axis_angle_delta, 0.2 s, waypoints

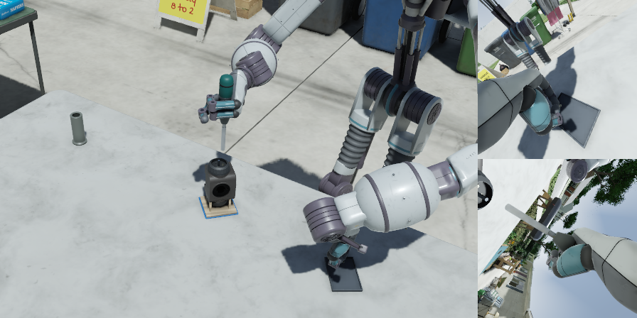R 735 -82 342, 97 -26 2, 25 97 4, 0, tips 48 76 129, 29 48 84, 7 47 83. L 570 322 23, 0 0 -100, 94 33 0, 0, tips 24 -50 132, 28 -66 135, 9 -55 83. Base. Camera 1482 913 1112, -54 -59 -60, -76 64 5

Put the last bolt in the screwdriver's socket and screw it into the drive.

right position: 0.0 0.0 0.0; rotation: 0.31 0.95 -0.04 0.6; thumb: -0.1 0.4 -0.3; index: 0.1 0.7 -1.1; middle: 0.0 0.8 -1.1
left position: -0.1 0.1 0.6; rotation: -0.47 0.88 -0.09 0.2; thumb: 0.1 -0.2 0.0; index: 0.0 0.2 -0.1; middle: 0.0 0.0 0.0
base: 0.0 0.0 0.0
